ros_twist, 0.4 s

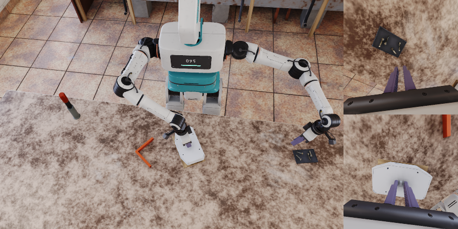R 431 1 832, -7 16 -98, -91 -42 -1, 21. L 383 574 839, -5 -30 -95, 72 -67 18, 17. Base. Camera 1091 85 2176, -53 -12 -84, -11 99 -7

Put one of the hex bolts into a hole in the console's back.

right_twist: {linear: {x: -0.010, y: -0.052, z: 0.093}, angular: {x: 0.00, y: 0.00, z: 0.00}}
right_gripper: {position: 0.021}
left_twist: {linear: {x: 0.031, y: 0.051, z: 0.002}, angular: {x: 0.24, y: 0.06, z: 0.37}}
left_gripper: {position: 0.017}
cmd_vel: {linear: {x: 0.000, y: 0.000}, angular: {z: 0.000}}
